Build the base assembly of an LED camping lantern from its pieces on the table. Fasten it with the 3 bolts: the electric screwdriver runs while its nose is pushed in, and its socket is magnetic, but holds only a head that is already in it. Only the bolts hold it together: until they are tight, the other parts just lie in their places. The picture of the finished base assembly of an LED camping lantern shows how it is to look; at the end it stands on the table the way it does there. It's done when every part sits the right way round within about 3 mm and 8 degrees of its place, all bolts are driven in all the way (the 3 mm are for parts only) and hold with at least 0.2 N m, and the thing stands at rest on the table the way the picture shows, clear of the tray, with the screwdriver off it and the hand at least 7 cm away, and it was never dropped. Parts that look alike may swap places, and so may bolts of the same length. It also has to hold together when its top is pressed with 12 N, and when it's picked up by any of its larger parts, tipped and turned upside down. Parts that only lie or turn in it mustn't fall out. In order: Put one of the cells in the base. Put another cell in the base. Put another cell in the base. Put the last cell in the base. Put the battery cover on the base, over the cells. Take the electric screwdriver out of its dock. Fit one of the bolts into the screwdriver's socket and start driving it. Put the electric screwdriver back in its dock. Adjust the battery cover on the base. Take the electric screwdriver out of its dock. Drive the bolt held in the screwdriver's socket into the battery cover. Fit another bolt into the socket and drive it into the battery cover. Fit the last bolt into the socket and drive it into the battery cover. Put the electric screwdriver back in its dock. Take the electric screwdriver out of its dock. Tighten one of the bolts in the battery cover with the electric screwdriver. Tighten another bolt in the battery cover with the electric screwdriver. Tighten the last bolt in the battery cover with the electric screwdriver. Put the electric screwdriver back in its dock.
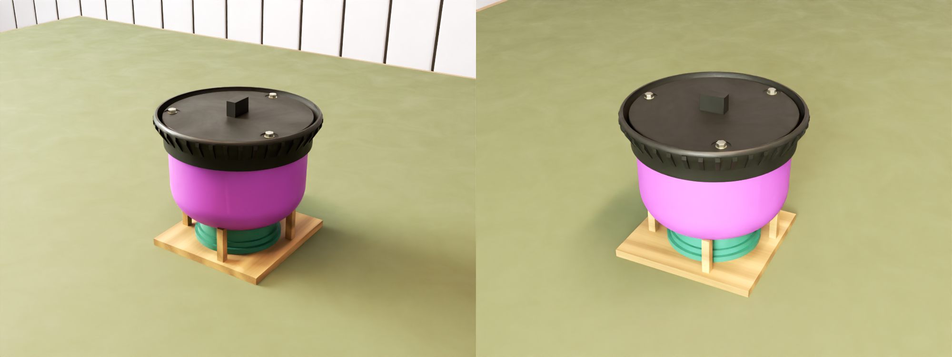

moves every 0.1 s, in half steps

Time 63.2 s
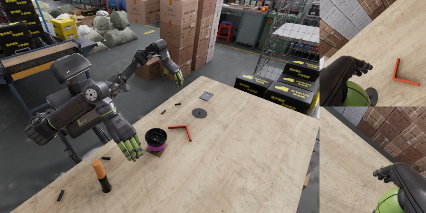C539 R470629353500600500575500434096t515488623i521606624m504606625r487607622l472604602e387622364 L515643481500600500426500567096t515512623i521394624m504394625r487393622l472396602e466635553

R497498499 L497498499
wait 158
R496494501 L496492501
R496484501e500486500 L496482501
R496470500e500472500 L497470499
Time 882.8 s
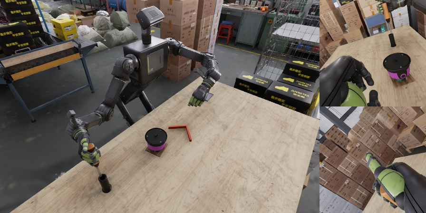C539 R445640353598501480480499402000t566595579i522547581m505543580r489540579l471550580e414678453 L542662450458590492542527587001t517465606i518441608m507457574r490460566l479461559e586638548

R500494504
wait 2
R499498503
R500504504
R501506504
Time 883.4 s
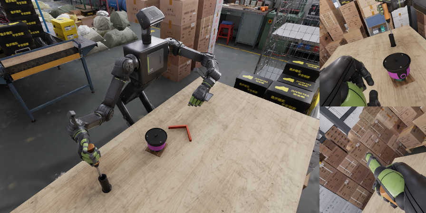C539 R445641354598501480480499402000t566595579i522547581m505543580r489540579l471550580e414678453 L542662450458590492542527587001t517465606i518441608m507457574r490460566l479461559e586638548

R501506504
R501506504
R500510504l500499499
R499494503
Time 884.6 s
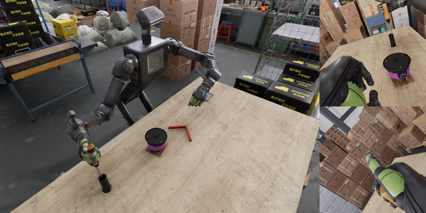C539 R445640353598501480480499402000t566595579i522547581m505543580r489540579l471549580e414678453 L542662450458590492542527587001t517465606i518441608m507457574r490460566l479461559e586638548

R500476506
R500482504
hold
hold
hold
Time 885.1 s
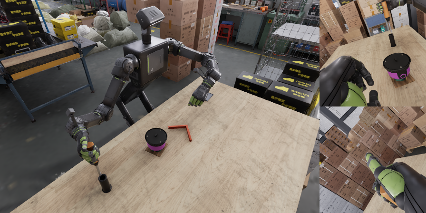C539 R445638353598501480480499402000t566595579i522547581m505543580r489540579l471549580e413677453 L542662450458590492542527587001t517465606i518441608m507457574r490460566l479461559e586638548

hold
hold
R503494503
R505494502498500501500
R506496500
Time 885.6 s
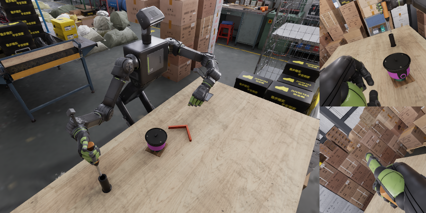C539 R446637353598501480480498402000t566595579i522547581m505543580r489540579l471549580e414677453 L542662450458590492542527587001t517465606i518441608m507457574r490460566l479461559e586638548

R506500500
R504502500
R501504504
R500502506
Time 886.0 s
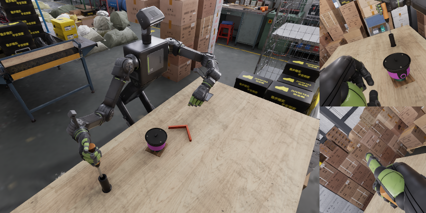C539 R446639353598501480480498402000t566595579i522547581m505543580r489540579l471549580e414677453 L542662450458590492542527587001t517465606i518441608m507457574r490460566l479461559e586638548

hold
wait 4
R501498502
R501504502
R499506503
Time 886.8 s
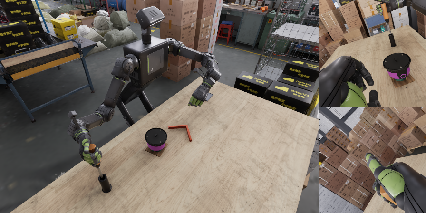C539 R446640353598501480480498402000t566595579i522547581m505543580r489540579l471549580e415678453 L542662450458590492542527587001t517465606i518441608m507457574r490460566l479461559e586638548

R499506503
R500506504
R501506504
R501506502
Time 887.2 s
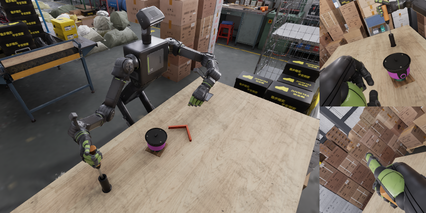C539 R446642353598501480480498402000t566595579i522547581m505543580r489540579l471549580e415679454 L542662450458590492542527587001t517465606i518441608m507457574r490460566l479461559e586638548

R499506503
R499506503
R499506503
R500506504
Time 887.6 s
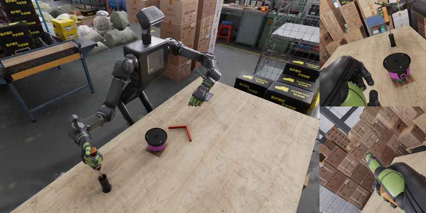C539 R446645352598501480480498402000t566595579i522547581m505543580r489540579l471549580e416680454 L542662450458590492542527587001t517465606i518441608m507457574r490460566l479461559e586638548

R500506504
hold
hold
hold
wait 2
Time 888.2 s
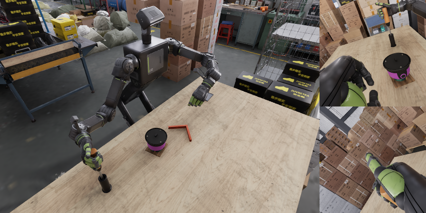C539 R446646353598501480480498402000t566595579i522547581m505543580r489540579l471549580e416680454 L542662450458590492542527587001t517465606i518441608m507457574r490460566l479461559e586638548

R501500502
R501518502
R501536504
R499548503
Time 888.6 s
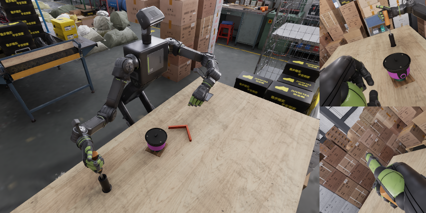C539 R446652352598501480480498402000t566595579i522547581m505543580r489540579l471549580e417682455 L542662450458590492542527587001t517465606i518441608m507457574r490460566l479461559e586638548

R499550503
R501544504
R501534504
R501516504
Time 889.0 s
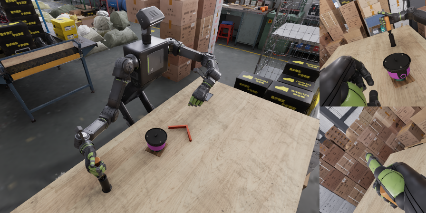C539 R446662352598501480480498402000t566595579i522547581m505543580r489540579l471549580e420684457 L542662450458590492542527587001t517465606i518441608m507457574r490460566l479461559e586638548

hold
hold
hold
R499496503
R499498503
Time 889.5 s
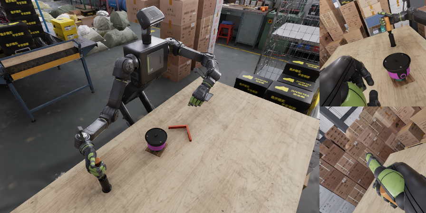C539 R446662352598501480480498402000t566595579i522547581m505543580r489540579l471549580e420685457 L542662450458590492542527587001t517465606i518441608m507457574r490460566l479461559e586638548

R500500504
R501502504
R501504504
R499506503
